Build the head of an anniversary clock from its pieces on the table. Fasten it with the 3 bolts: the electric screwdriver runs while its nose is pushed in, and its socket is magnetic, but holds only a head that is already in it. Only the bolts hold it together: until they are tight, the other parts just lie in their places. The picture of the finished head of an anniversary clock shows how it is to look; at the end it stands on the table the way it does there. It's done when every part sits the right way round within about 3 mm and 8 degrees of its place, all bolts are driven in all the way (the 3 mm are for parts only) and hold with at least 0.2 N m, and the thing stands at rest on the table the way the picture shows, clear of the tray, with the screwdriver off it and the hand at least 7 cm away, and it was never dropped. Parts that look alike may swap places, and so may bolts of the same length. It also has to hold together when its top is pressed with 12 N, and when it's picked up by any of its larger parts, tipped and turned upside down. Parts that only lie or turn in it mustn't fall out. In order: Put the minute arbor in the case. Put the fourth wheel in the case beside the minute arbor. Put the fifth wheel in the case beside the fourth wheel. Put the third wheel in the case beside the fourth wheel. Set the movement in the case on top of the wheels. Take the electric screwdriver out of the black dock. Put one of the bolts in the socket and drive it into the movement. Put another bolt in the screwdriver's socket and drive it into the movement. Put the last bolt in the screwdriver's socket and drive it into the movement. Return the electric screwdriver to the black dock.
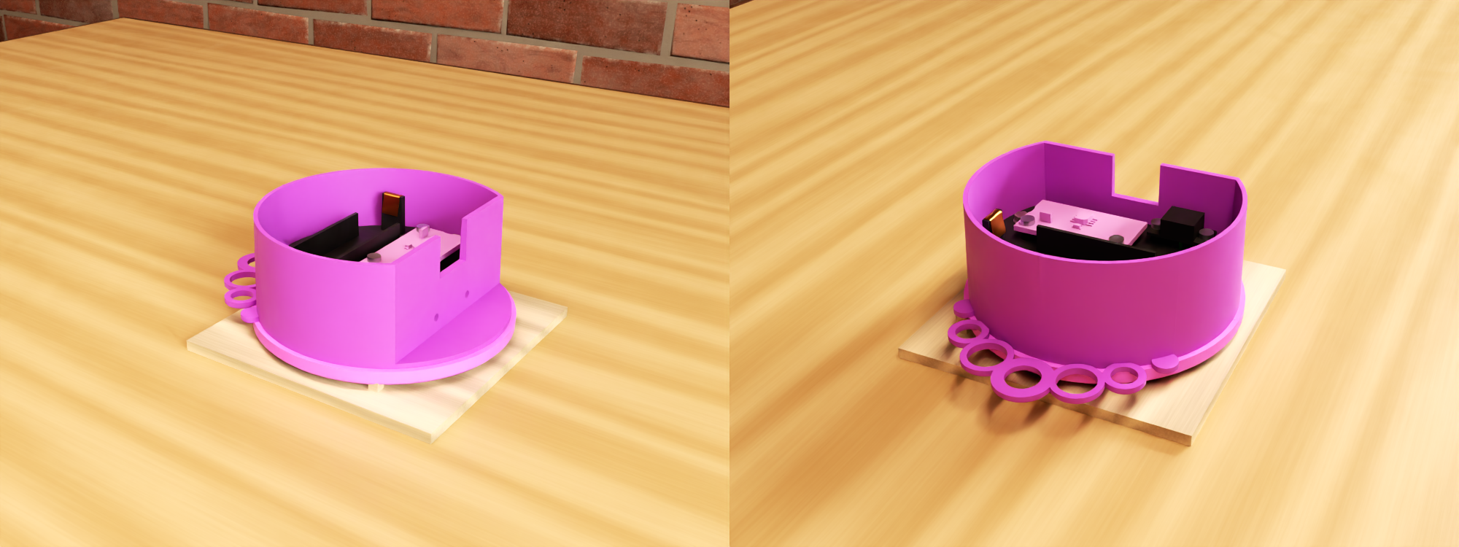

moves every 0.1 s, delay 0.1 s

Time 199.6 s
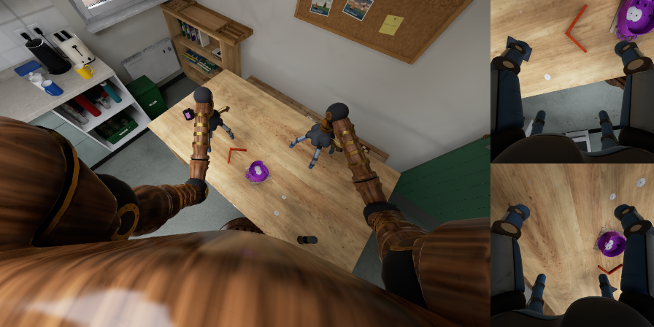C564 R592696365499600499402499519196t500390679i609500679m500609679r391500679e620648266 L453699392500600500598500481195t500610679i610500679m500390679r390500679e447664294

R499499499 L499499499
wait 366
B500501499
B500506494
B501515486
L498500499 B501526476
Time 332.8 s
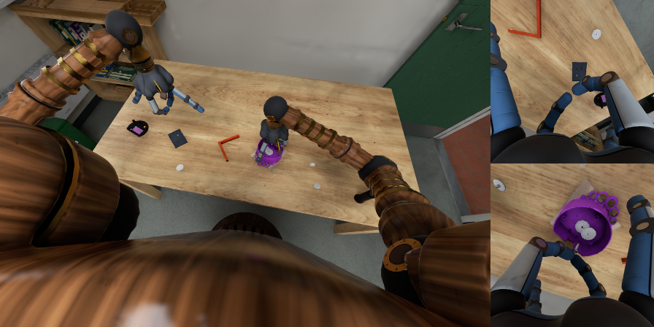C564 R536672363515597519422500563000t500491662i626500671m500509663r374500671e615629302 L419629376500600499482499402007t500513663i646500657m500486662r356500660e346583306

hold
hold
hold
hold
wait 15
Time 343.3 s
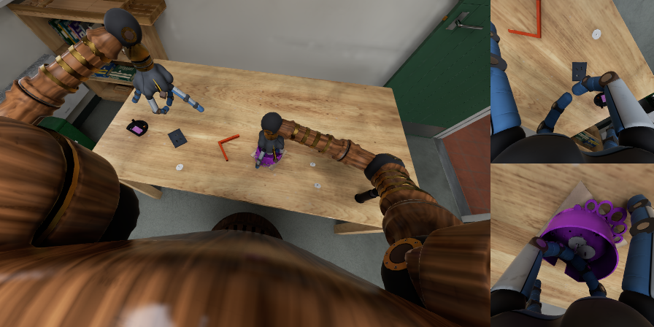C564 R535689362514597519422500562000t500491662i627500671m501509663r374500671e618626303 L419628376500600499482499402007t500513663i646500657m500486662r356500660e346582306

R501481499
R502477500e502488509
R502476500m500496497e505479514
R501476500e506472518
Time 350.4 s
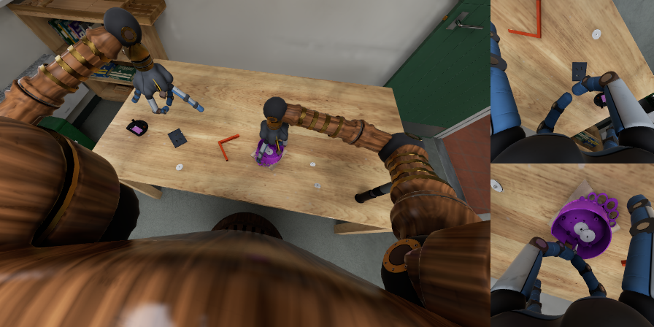C565 R536675363514597517422500562000t500491663i627500671m500509663r374500671e622610311 L419628376500600499482499402007t500513663i646500657m500486662r356500660e346582306

R500521496499500501500
R500520496
R500518497
R501515498
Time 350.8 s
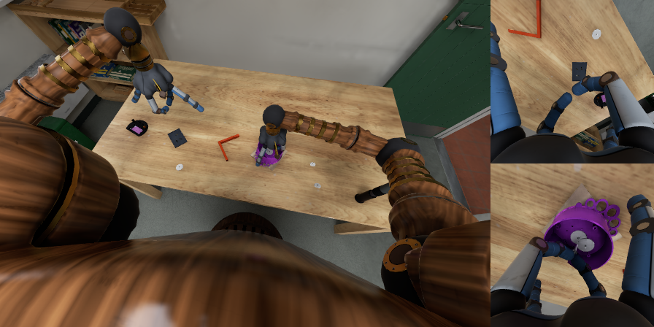C565 R535684362513598516422500562000t500491663i627500671m500509663r374500671e621614309 L419628376500600499482499402007t500513663i646500657m500486662r356500660e346582306

R501513498
R501510498
R501506499
R500503499
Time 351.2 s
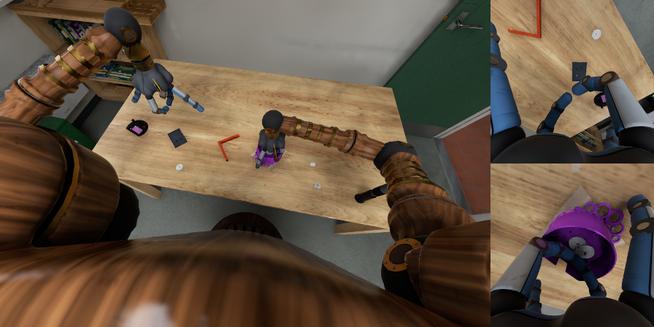C564 R535689361513598516422500562000t500491663i627500671m500509663r374500671e621616308 L419628376500600499482499402007t500513663i646500657m500486662r356500660e346582306

R500501499
hold
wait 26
R501500500m499496497
R501500501
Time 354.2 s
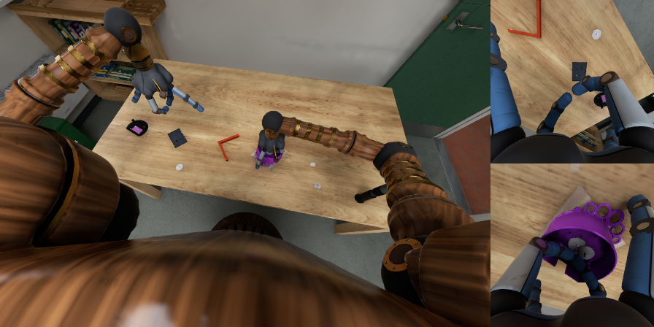C564 R535689362513598517422500562000t500491663i627500671m500509663r374500671e621616308 L419628376500600499482499402007t500513663i646500657m500486662r356500660e346582306

R501501501
R501501501
R501501500
R501501500
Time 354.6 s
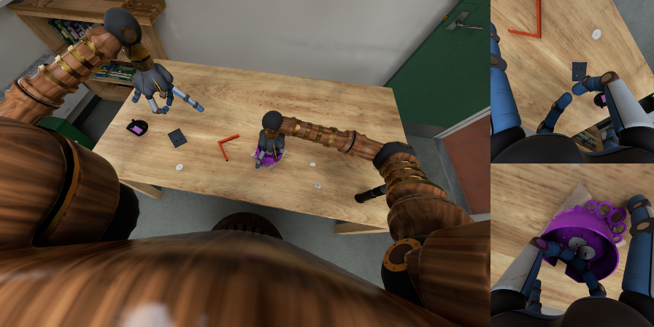C565 R535690362513598516422500562000t500491663i627500671m500509663r374500671e621616308 L419628376500600499482499402007t500513663i646500657m500486662r356500660e346582306

R501501500m500496497
R501501500
hold
R500500499
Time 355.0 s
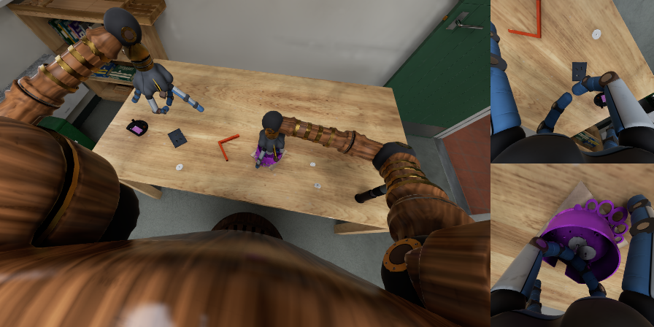C565 R535691363513598517422500562000t500491663i627500671m500509663r374500671e621617308 L419628376500600499482499402007t500513663i646500657m500486662r356500660e346582306

R500500498
R499500497
R499500497e499498502
R499500497
R500500498
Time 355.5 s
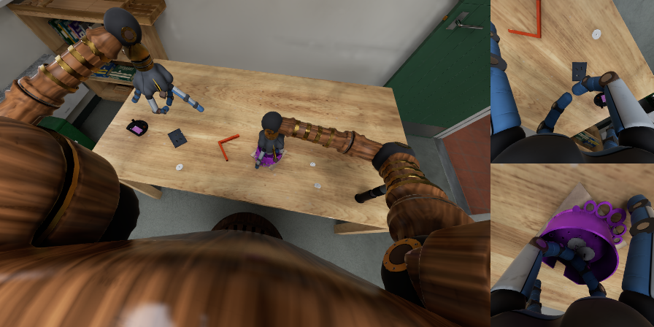C564 R535691362513598517422500562000t500491663i627500671m500509663r374500671e620616308 L419628376500600499482499402007t500513663i646500657m500486662r356500660e346582306

R500500498
hold
hold
hold
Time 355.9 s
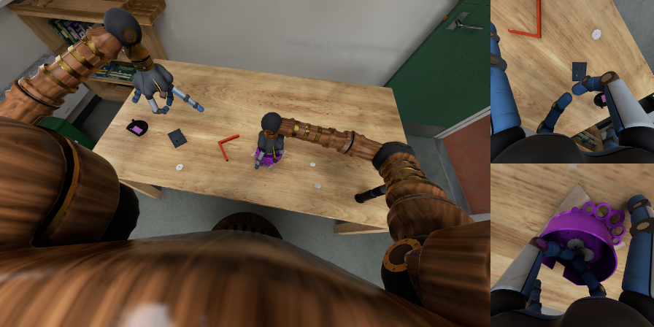C564 R535691362513598517422500562000t500491663i627500671m500509663r374500671e620617308 L419628376500600499482499402007t500513663i646500657m500486662r356500660e346582306

hold
Rt500503498
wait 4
R500500498
R500500497500500501500
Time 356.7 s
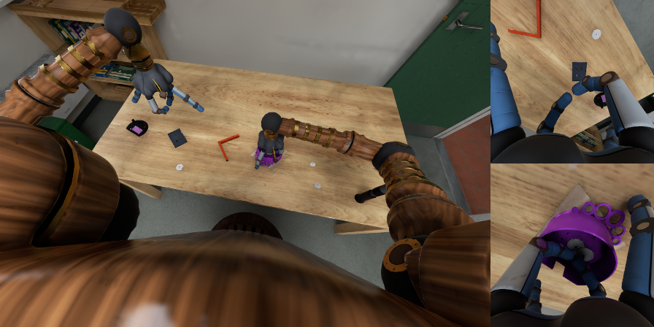C564 R535691362513598517422500562000t500491663i627500671m500509663r374500671e620617308 L419628376500600499482499402007t500513663i646500657m500486662r356500660e346582306

R500501497499500502500
R500502498498500502500m501496498
R500502499498500502500
R500501499
